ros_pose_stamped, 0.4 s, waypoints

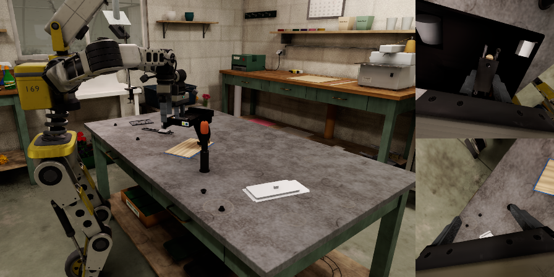R 398 -259 1052, -1 0 -100, 34 94 0, 110. L 529 102 941, 0 0 -100, -73 -68 0, 37. Base. Camera 202 -1365 1336, 29 90 -32, 95 -31 0
right_pose: {position: {x: 0.3984, y: -0.2592, z: 1.0521}, orientation: {x: -0.174, y: -0.985, z: 0.000, w: 0.003}}
right_gripper: {position: 0.1100}
left_pose: {position: {x: 0.5292, y: 0.1016, z: 0.9414}, orientation: {x: -0.917, y: 0.399, z: -0.002, w: 0.000}}
left_gripper: {position: 0.0367}
base: {forward: 0.0000, left: 0.0000, turn_left: 0.000}

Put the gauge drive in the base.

right_pose: {position: {x: 0.3986, y: -0.2597, z: 1.0519}, orientation: {x: -0.174, y: -0.985, z: 0.000, w: 0.004}}
left_pose: {position: {x: 0.5289, y: 0.1005, z: 0.9436}, orientation: {x: -0.917, y: 0.400, z: -0.003, w: -0.001}}
left_gripper: {position: 0.0266}
base: {forward: 0.0001, left: 0.0001, turn_left: 0.000}
